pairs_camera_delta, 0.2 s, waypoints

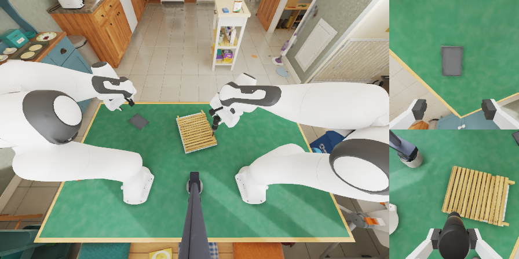R 134 -61 769, -41 64 65, -50 -75 43, 36. L -451 -168 855, 0 50 87, -57 71 -41, 80. Head 0 60. Camera 1656, 0 -50 -87

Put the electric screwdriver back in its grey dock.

R: position x=-4 y=-6 z=+2 rotation rx=-1.5 ry=+1.1 rz=-0.6 grip=-10 | L: position x=+0 y=+0 z=+0 | head pan=-0.1 tilt=+0.0
